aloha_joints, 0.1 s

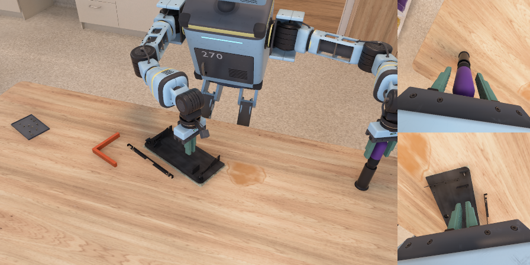R joints 114 2 -85 59 -97 91 -8, 596 10 106, 0 0 -100, 91 -42 -1, 10. L joints 129 78 -96 74 -89 93 -158, 473 620 161, -1 0 -100, 42 -91 -1, 57. Torso joints 370. Base. Camera 1440 295 942, -73 -22 -65, -30 95 1
[2.245, 1.357, -1.680, 1.297, -1.551, 1.623, -2.765, 0.52, 1.996, 0.028, -1.490, 1.026, -1.693, 1.590, -0.146, 0.09, 0.370, 0.000, 0.000, 0.000]

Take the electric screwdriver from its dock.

[2.247, 1.358, -1.679, 1.297, -1.551, 1.624, -2.765, 0.52, 1.996, 0.028, -1.489, 1.027, -1.692, 1.591, -0.144, 0.09, 0.370, 0.000, 0.000, 0.000]
